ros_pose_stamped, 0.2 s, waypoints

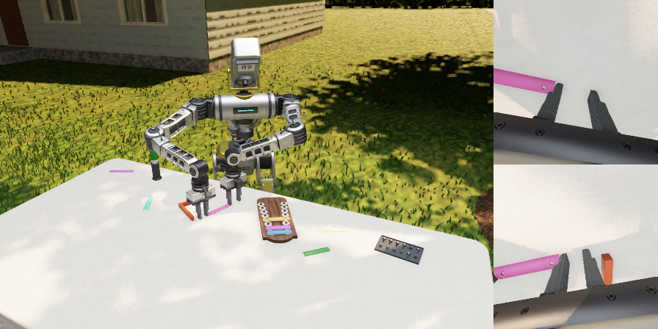R 493 -220 15, 0 0 -100, 57 -82 0, 22. L 394 -84 13, 0 0 -100, -58 82 0, 40. Base. Camera 1758 -150 835, -90 8 -43, 10 99 -2
right_pose: {position: {x: 0.4932, y: -0.2198, z: 0.0146}, orientation: {x: -0.954, y: -0.301, z: -0.002, w: 0.001}}
right_gripper: {position: 0.0220}
left_pose: {position: {x: 0.3944, y: -0.0842, z: 0.0127}, orientation: {x: -0.304, y: 0.953, z: -0.001, w: 0.001}}
left_gripper: {position: 0.0400}
base: {forward: 0.0000, left: 0.0000, turn_left: 0.000}

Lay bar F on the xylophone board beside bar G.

right_pose: {position: {x: 0.4902, y: -0.2168, z: 0.0146}, orientation: {x: -0.953, y: -0.301, z: -0.003, w: 0.001}}
left_pose: {position: {x: 0.3965, y: -0.0872, z: 0.0127}, orientation: {x: -0.304, y: 0.953, z: 0.000, w: 0.000}}
base: {forward: -0.0003, left: 0.0000, turn_left: 0.000}
